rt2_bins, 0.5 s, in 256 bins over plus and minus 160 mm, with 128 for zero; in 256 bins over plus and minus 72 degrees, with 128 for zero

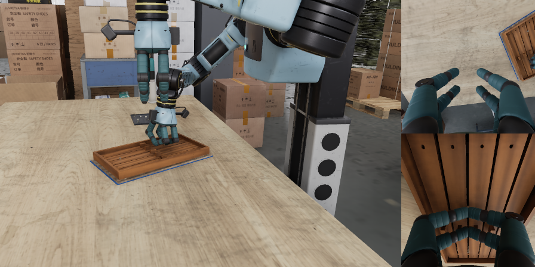R 392 -17 24, 15 9 -99, -54 84 -1, 0, tips 19 -4 109, 19 4 109, -19 5 109, -19 -5 109. L 393 338 276, 0 0 -100, 0 -100 0, 29, tips 19 22 130, 19 -23 131, -19 -23 131, -19 23 131. Base. Camera 371 980 411, -10 -94 -32, -99 10 2

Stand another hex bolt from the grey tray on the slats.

0 128 128 125 128 128 128 255 128 127 129 128 129 129 128 129 129 128 127 129 128 128 128 128 128 128 188 128 128 128 128 128 128 128 128 128 128 128 128 128 128 128
